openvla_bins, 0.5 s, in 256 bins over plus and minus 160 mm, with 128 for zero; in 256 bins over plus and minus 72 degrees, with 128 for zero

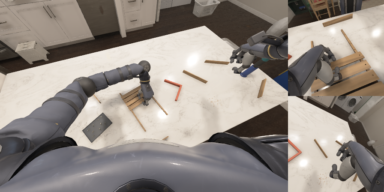R 392 -130 429, 0 46 89, 19 -87 46, 17, tips 17 25 107, 17 69 108, 7 44 74, -10 40 66, -22 39 59. L -19 35 637, -35 57 74, -58 -76 30, 11, tips 18 -29 107, 18 -65 108, 6 -45 63, -10 -43 56, -21 -42 51. Base. Camera 594, 0 -47 -89

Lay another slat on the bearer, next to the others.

128 128 128 128 128 128 45 128 128 128 128 128 128 128 128 128 128 128 128 128 128 128 128 129 130 128 128 128 0 128 128 128 128 128 128 128 128 128 128 128 128 128 128 128 128 128 128
